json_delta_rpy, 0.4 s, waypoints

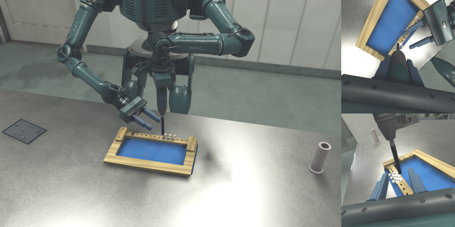R 473 117 80, 33 90 -27, 94 -34 0, 44. L 491 158 205, -1 0 -100, -91 -40 1, 36. Base. Camera 1361 393 832, -77 -18 -61, -23 97 0

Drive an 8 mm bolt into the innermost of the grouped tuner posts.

{"right": {"position": {"x": -0.4, "y": -0.1, "z": 0.2}, "rotation": {"roll": 0.0, "pitch": -0.1, "yaw": 0.0}}, "left": {"position": {"x": -0.8, "y": -0.1, "z": -12.0}, "rotation": {"roll": 0.0, "pitch": -0.1, "yaw": 0.0}, "grip": 0.01}, "base": {"forward": 0.0, "left": 0.1, "turn_left": 0.0}}
